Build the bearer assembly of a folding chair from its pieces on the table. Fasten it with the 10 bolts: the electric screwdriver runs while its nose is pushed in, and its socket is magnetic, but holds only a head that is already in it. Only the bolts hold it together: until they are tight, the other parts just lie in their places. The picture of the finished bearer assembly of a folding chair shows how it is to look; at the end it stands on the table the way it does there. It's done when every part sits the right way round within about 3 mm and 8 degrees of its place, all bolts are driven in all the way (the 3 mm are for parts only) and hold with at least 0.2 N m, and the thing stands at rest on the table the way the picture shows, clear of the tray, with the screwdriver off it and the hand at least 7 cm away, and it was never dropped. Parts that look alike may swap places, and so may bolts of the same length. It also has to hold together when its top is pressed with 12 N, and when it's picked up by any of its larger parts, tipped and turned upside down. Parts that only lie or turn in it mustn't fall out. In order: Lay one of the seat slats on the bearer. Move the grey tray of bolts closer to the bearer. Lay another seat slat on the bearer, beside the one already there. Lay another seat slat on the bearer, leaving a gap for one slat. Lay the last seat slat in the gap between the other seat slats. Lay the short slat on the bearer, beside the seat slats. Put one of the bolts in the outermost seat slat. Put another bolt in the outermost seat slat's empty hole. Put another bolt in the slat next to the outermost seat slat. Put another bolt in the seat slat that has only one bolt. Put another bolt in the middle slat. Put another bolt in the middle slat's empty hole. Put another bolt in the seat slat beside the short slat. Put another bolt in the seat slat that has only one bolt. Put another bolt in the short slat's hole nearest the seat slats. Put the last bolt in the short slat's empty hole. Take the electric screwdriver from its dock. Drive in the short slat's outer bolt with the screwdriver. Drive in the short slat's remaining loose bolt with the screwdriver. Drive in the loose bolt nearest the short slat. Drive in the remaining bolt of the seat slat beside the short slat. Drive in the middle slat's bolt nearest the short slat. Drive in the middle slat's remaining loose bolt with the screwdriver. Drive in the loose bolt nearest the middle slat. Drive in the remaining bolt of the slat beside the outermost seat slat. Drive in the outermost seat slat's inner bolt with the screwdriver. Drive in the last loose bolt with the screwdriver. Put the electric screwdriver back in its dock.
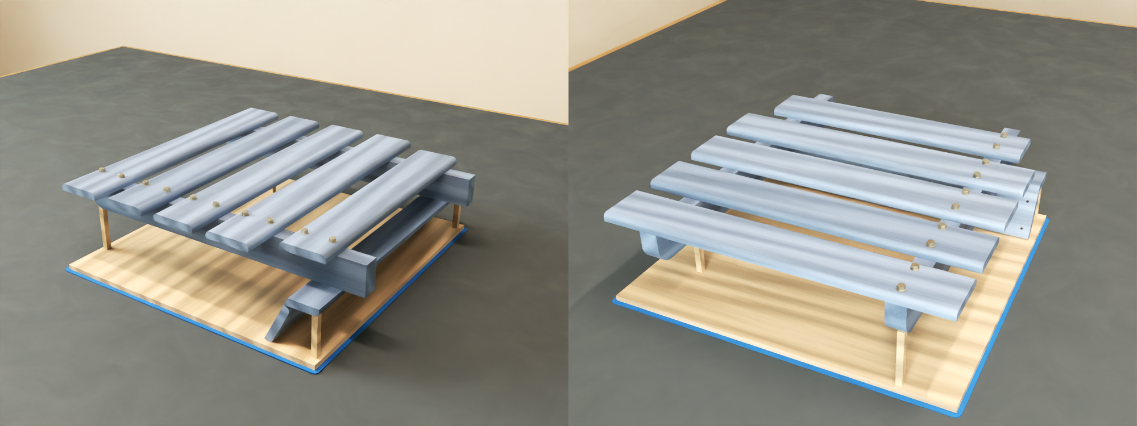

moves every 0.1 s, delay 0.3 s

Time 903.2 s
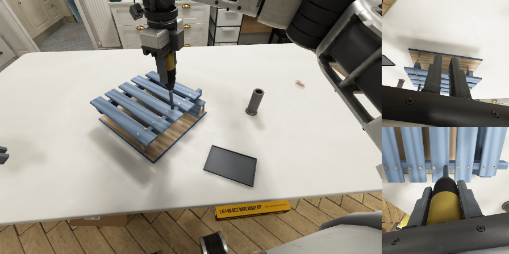C549 R484564349500600501543500590036e549519319 L406572292535587535429500571012e371529202 E485549

R500499499
hold
hold
hold
hold
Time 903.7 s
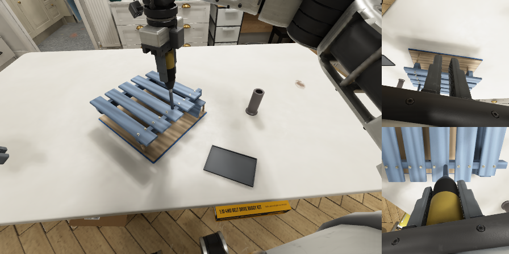C549 R484563348500600501543499590036e549518318 L406572291535587535429500571012e371529202 E485549

hold
hold
hold
hold
hold
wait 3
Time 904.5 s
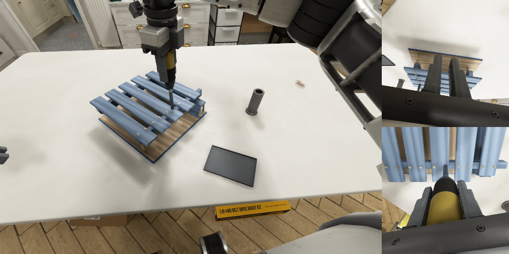C549 R484563348500600501543499590036e549518318 L406572291535587535429500571012e371529202 E485549

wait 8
R499497499
R499490499
R496486495
R490489488
R488497486
R491503490
R496506495
R500507499
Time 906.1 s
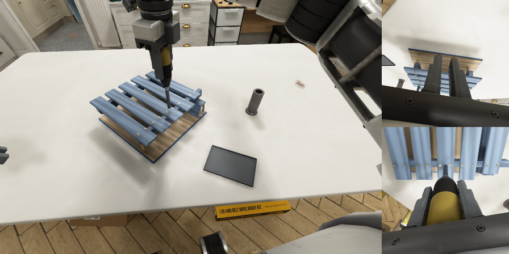C549 R481560344500600500543500590036e547516318 L406572291535587535429500571012e371529202 E485549

R501505500
R500504501
hold
hold
hold
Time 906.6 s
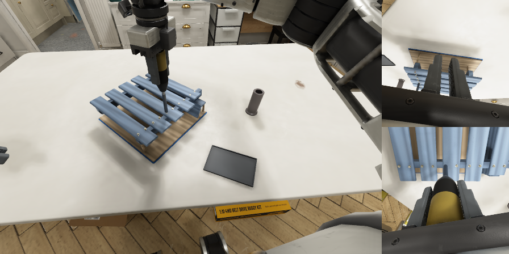C549 R480561343499600500543500590036e547517318 L406572292535587535429500571012e371529202 E485549

R500503500
R500503499
R501503499
R502503500
hold
R501503501
